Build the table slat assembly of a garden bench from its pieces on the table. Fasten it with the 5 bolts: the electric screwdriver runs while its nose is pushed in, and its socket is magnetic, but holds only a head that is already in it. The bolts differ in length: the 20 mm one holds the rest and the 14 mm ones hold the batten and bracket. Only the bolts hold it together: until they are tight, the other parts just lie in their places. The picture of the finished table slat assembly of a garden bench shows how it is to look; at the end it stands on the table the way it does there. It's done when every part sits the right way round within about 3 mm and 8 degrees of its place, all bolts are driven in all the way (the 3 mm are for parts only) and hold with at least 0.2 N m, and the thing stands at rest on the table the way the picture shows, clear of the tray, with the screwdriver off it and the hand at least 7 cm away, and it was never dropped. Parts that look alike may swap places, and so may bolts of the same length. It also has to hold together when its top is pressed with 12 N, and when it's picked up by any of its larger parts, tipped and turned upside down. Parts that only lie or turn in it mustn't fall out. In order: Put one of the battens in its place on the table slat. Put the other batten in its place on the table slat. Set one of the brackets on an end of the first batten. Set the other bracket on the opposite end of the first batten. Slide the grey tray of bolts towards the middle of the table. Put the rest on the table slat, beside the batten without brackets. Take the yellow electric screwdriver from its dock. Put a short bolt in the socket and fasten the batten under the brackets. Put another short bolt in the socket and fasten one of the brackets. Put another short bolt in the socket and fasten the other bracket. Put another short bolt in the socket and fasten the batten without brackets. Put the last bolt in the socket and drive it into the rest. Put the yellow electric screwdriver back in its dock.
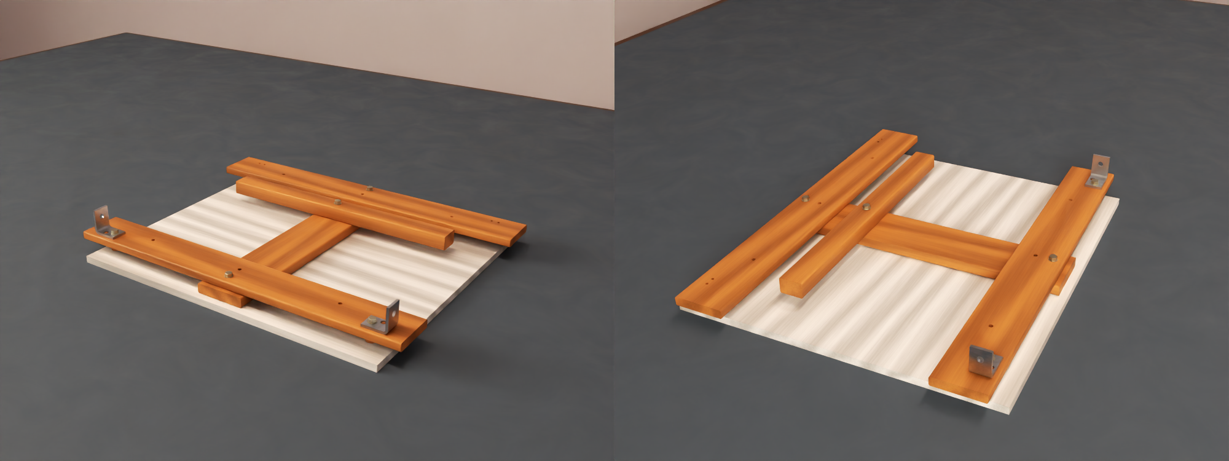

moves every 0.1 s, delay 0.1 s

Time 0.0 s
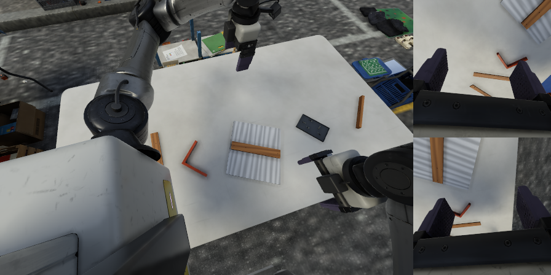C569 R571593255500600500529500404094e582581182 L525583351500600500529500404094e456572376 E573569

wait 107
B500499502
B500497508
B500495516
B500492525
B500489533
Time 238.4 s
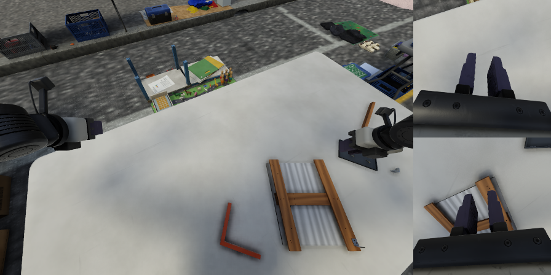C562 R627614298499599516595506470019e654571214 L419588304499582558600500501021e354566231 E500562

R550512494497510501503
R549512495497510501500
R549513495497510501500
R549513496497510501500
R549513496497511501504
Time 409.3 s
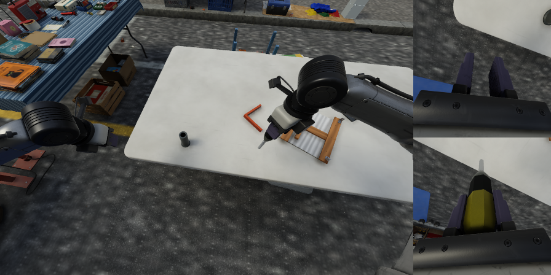C562 R557593303500600500588500548032e629565267 L419608301500597526600500501026e356565238 E500562

R513497497500499500500
R506498499
hold
hold
hold
hold
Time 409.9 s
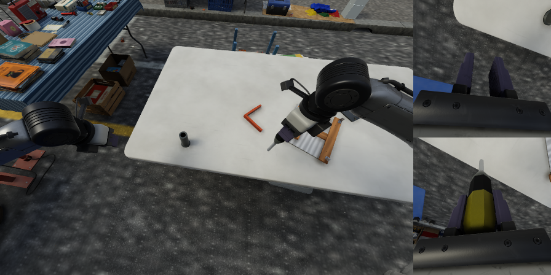C562 R564593301500600500586500550032e634565262 L419608301500597526600500501026e356565238 E500562

B501499497
B503499492
B507499486
B510499480
B513498474
B516498468
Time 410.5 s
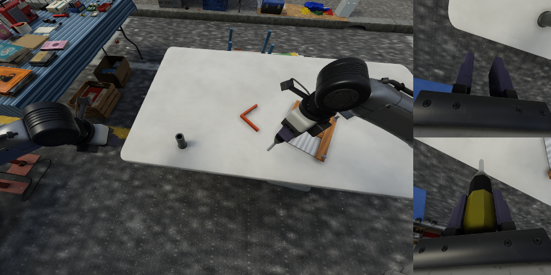C562 R564593301500600500586500550032e634565262 L419608301500597526600500501026e356565238 E500562

R501499500 B520498462
B523498456
B527499451
B531500446
B535500441
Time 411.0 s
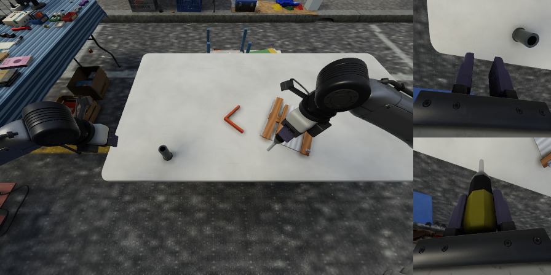C562 R564593301500600500586500550032e635565261 L419608301500597526600500501026e357565243 E500562

B539502436
B543505432
B547507428
B550510425
B553514421
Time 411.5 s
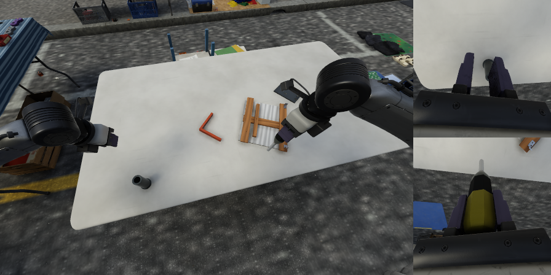C562 R564593301500600500586500550032e634565262 L419608301499597526600500501026e356565238 E500562

B556518419
B557522416
B558526414
B559531412
B558536412
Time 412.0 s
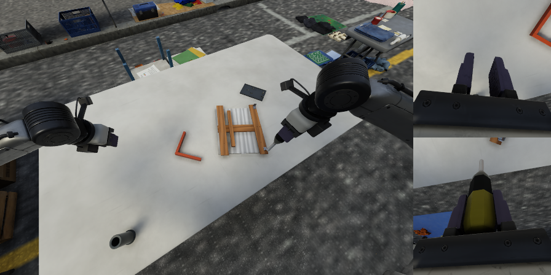C562 R564593301500600500586500550032e634565261 L419608301500597526600500501026e356565246 E500562

B557540410
B555544409
B551547411
B547549411
B543551411
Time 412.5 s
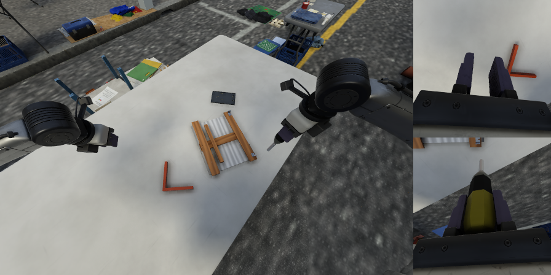C562 R564593301500600500586500550032e634565262 L419608302500597526600500501026e356565238 E500562

B538553413
B534553415
B529553417
B524551420
B520549423
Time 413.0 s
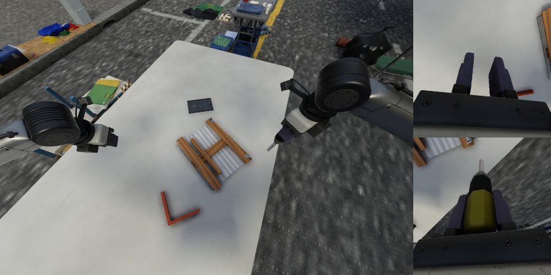C562 R564593301500600500586500550032e634566262 L419608302499597526600500501026e356565238 E500562

B516546427
B512543430
B508539435
B506536439
B504532444
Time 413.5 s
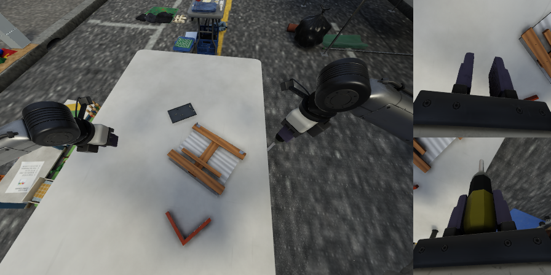C562 R564593301500600500586500550032e633565260 L419608302499597526600500501026e355565241 E500562

B502529448
B501525454
B500522459
B499517466
B499514471
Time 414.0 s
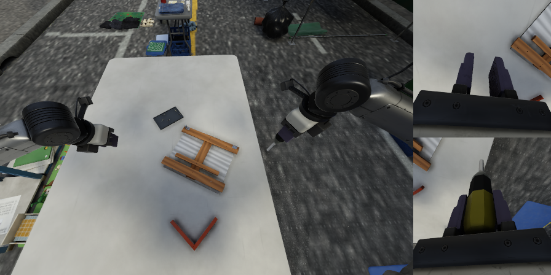C562 R564593301500600500586500550032e634565262 L419608301499597526600500501026e356565238 E500562

B500511477
B499508483
B499505490
hold
hold
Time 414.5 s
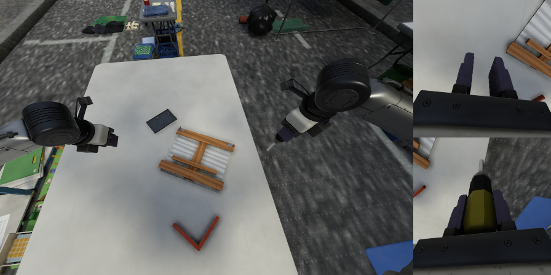C562 R564593301500600500586500550032e634565262 L419608301500597526600500501026e356565238 E500562

hold
hold
hold
hold
hold
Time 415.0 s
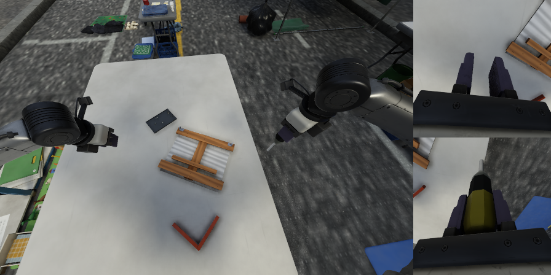C562 R564593301500600500586500550032e633565262 L419608301500597526600500501026e356565238 E500562

hold
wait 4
L501501502500500500505
L502502505499498499500
L504505511497496498509
L507509520495494497500
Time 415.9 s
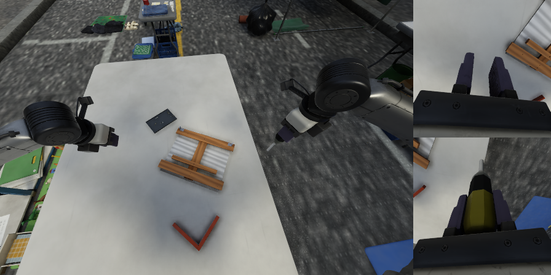C562 R564593301500600500586500550032e633565262 L419609302500597525600500502026e356565239 E500562

L510513529494491496510
L512516536492488495500
L514518540491487495511
L515518542491486495500
L515518543491486495511e529505538
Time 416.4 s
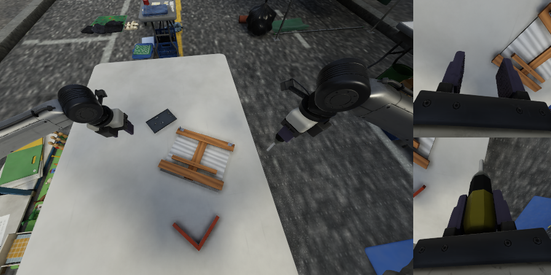C562 R564593301500600500586500550032e633565262 L424616317504599513598494519053e364567254 E500562

Re500500500 L514518543490486495500
L514519543490486496511e535507537
L514521543490486497500
L514518543490486497512
L514520543490486498500
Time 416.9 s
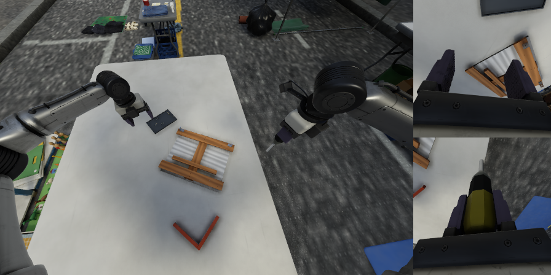C562 R564594301500600500586500550032e634567262 L432627339510599497589492544075e382573274 E500562

L514517540490487498508
L512515535491489499500
L509511528493491499503
L506507520496494500500
L503504512498496500500
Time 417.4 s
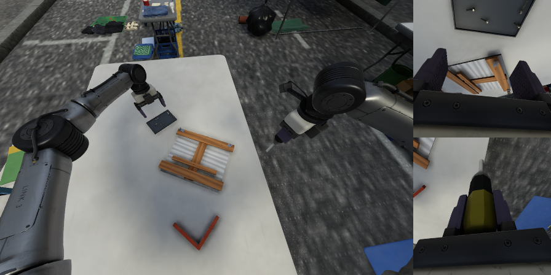C562 R564594301500600500586500550032e634567262 L438635358516597482577499563094e408580289 E500562

L501502505
hold
hold
hold
hold
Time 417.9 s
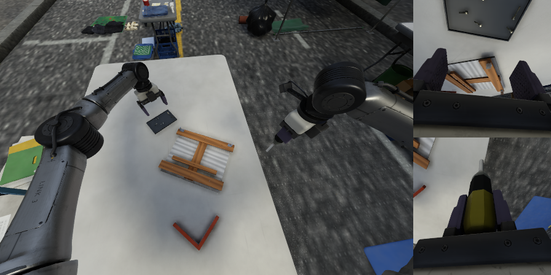C562 R564595301500600500586500550032e634567262 L439637361517597481575500566094e414581292 E500562

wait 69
L500500500500500500497
L501501501500498501500
L501502501500496501489
L503504502500492502500
L503507502500487504482
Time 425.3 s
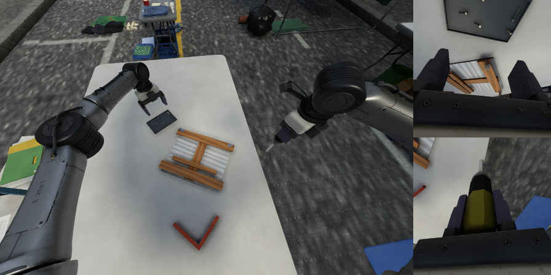C562 R564594301500600500586500550032e634567262 L439637362517597482572501569084e414581292 E500562

L505509503500482506500
L506511503500478507484
L507513504501475507500
L506514504501474507483
L506514504501474507500
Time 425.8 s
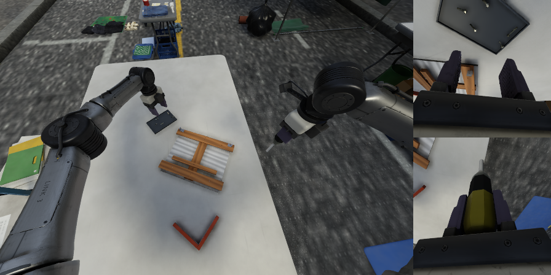C562 R564594301500600500586500550032e634567262 L442643363511599487542507591054e416583292 E500562

L506513504501474506483
L506513504502474506500e505502501
L506513504503474506484
L506513504503474505500
L506513504503475504489
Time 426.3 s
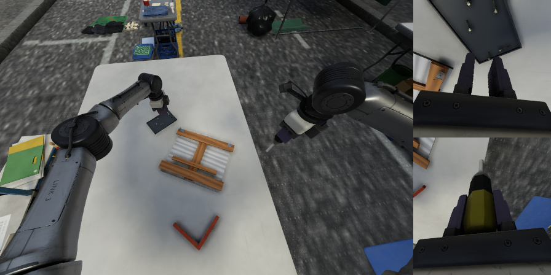C562 R564595301500600500586500550032e634567262 L445650366505600494496506600020e419585292 E500562

L506512504503477504500
L505510503503480504497
L504508503502484502500
L503505502501490501500
L502502501501495501500
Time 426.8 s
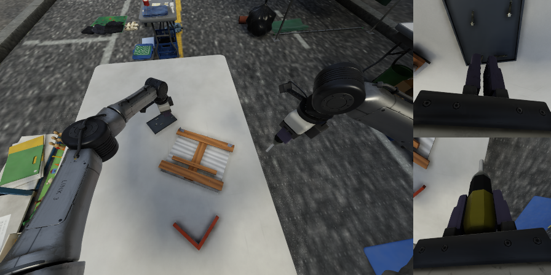C562 R564595301500600500586500550032e634567262 L448655367500600499461501592009e422588292 E500562

hold
L499500500500499500500
hold
hold
hold
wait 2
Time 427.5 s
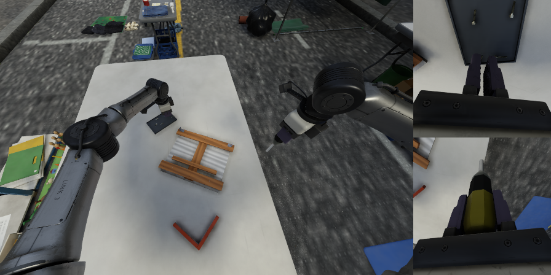C562 R564595301500600500586500550032e634567262 L448656367500600500458500591009e422588292 E500562

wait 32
L500500501
L500502501
L500506500
L500511500
L500515500
L501516501
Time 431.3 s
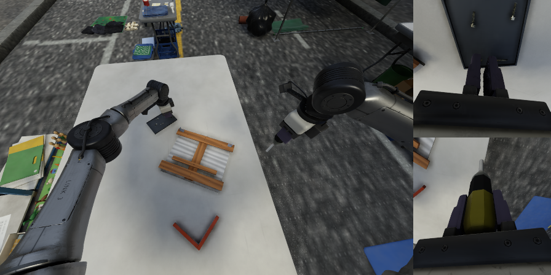C562 R564595301500600500586500550032e634567262 L448659368500600500458500591009e423590292 E500562

L501515501
L500512501
L499508500
L500504501
L500502501
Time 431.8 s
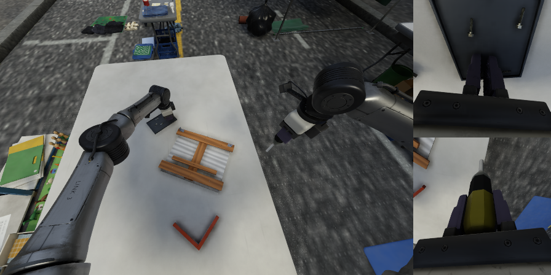C562 R564595301500600500586500550032e634567262 L448665368500600500458500591009e427594292 E500562

L501502501
L501502500500499500491
hold
hold
hold
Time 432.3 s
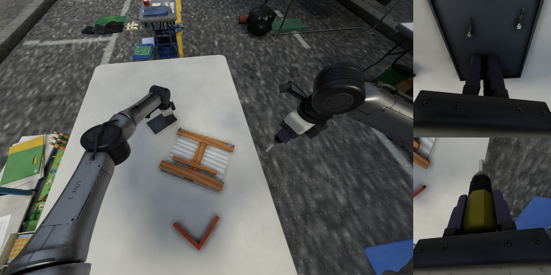C562 R564595301500600500586500550032e634567262 L448665368500600500457500590009e428594292 E500562

hold
hold
hold
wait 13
L500502499500500500514
L500502499500500500507
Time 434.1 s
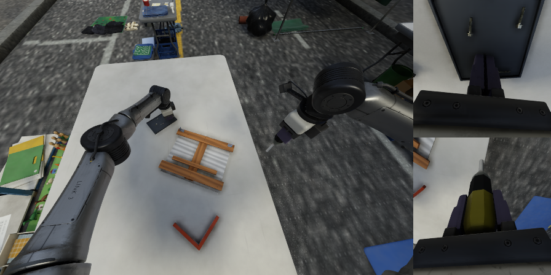C562 R564595301500600500586500550032e634567262 L448665368500600500457500590002e428594292 E500562

hold
hold
hold
L500501500500501500500
L498500501
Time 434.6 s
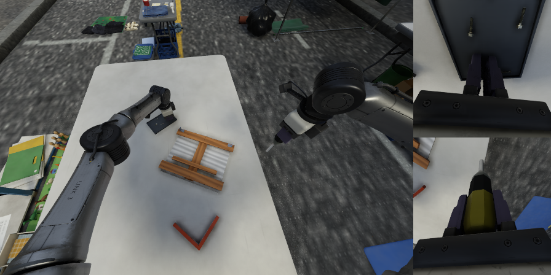C562 R564595301500600500586500550032e634567262 L448665368500600500457500590008e428594292 E500562

L498501501500501500500
hold
L499501500
L499501500500500500493
hold
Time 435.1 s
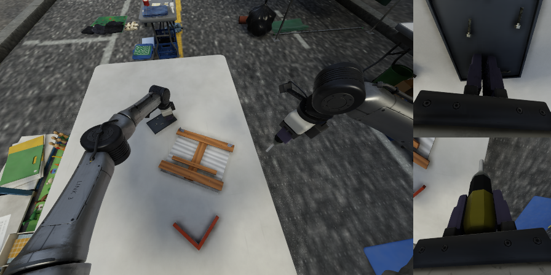C562 R564595301500600500586500550032e634567262 L447665368500600500458500591007e428594292 E500562

hold
hold
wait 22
R500499500
R497499504500499502500 L500499499
R493500509501498504500 L500496499
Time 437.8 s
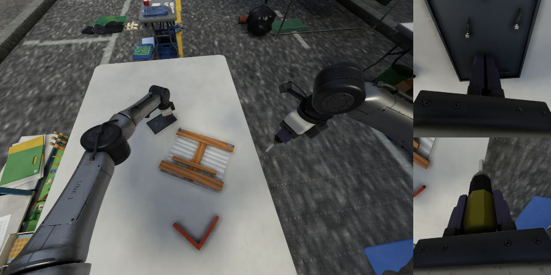C562 R564595301499600500586501551032e633567262 L447665368500600500458500591002e428594292 E500562

R485500517501496507500 L502490499500501499500e490490501
R479500525502495509500 L505483499501502497500
R472500534503493512500 L512477498502505493500
R468500538504492515500 L518474496502508488500
R466500539504491516500 L527473492503511484500
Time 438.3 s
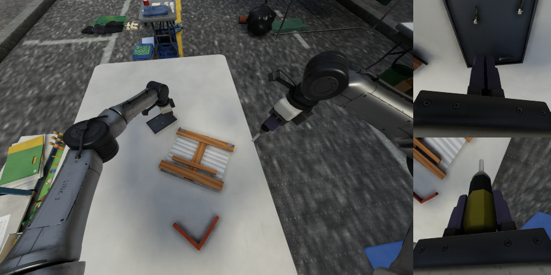C562 R554595313484599502580512558032e629569268 L451657367506600502463501593002e422589292 E500562

R466499539505491516500 L533471489504513481500
R466500541506492516500e477509519 L536468488505514479500
R466500542506492516500 L537467488506514477500
R467500541506492516500 L537468488508514477500
R467501540507492515500 L536471488508513479500
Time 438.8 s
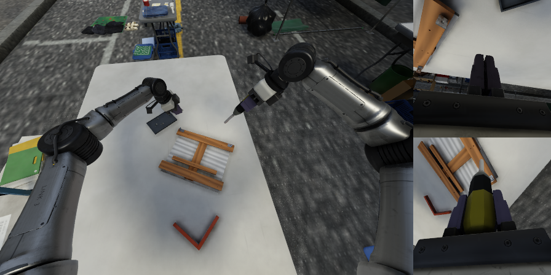C562 R534596336454588505563529573032e614577280 L470641361545589505489500599002e408588288 E500562

R468500537507493515500 L531475490508511482500
R470501534506494513500 L527481493506508485500
R475502527505496510500 L521489496504505490500
R481503520504497507500 L518496497502503494500
R489503511503498505500 L514502499
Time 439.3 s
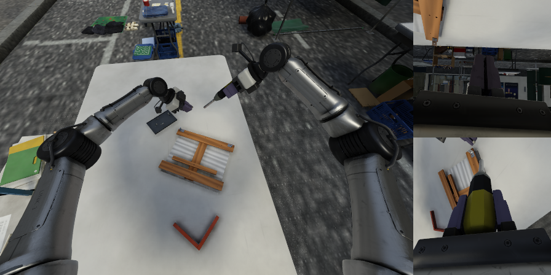C562 R521597351437578507550533580032e602582287 L482632357564577506501491600002e407592286 E500562

R495502505 L512504500
R498501501 L509504501501500500500
L507504501
hold
hold
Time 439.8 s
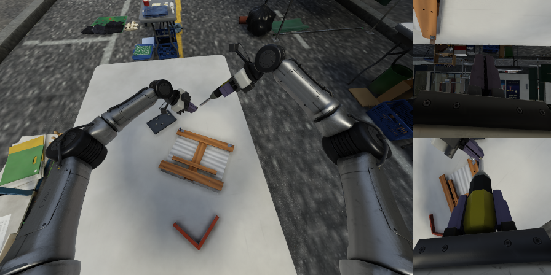C562 R519599353435576508548533582032e599584288 L487634357565576506501490600002e410593287 E500562

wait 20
L501499500
L502497500
L503495500
L505493501e502493503
L506492501
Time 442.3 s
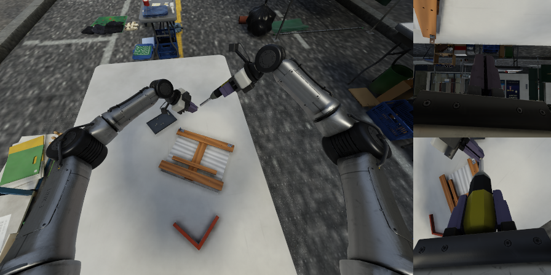C562 R519599353435576508548533582032e599584288 L488632357565576506501491600002e410592288 E500562

L506492501
L504493500
L503495500
hold
hold
